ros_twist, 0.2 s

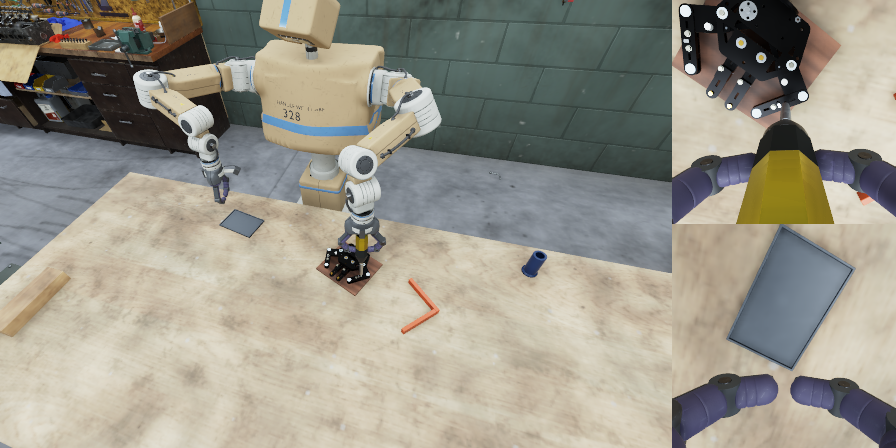R 346 -259 131, 0 -1 -100, 97 26 0, 7, tips 0 -12 130, 0 12 131. L 481 277 164, -1 -1 -100, -26 97 -1, 28, tips 0 23 130, 0 -21 130. Base. Camera 1049 408 916, -64 -23 -73, -29 96 -5

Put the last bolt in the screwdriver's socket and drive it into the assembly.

right_twist: {linear: {x: 0.000, y: 0.000, z: 0.000}, angular: {x: 0.00, y: 0.00, z: 0.00}}
right_gripper: {position: 0.006}
right_thumb: {thumb_x: 0.000, thumb_y: 0.000, thumb_z: 0.000}
right_index: {index_x: 0.000, index_y: 0.000, index_z: 0.000}
left_twist: {linear: {x: -0.001, y: 0.001, z: -0.006}, angular: {x: 0.00, y: 0.00, z: 0.00}}
left_gripper: {position: 0.013}
left_thumb: {thumb_x: 0.000, thumb_y: 0.000, thumb_z: 0.000}
left_index: {index_x: 0.000, index_y: 0.000, index_z: 0.000}
cmd_vel: {linear: {x: 0.000, y: 0.000}, angular: {z: 0.00}}
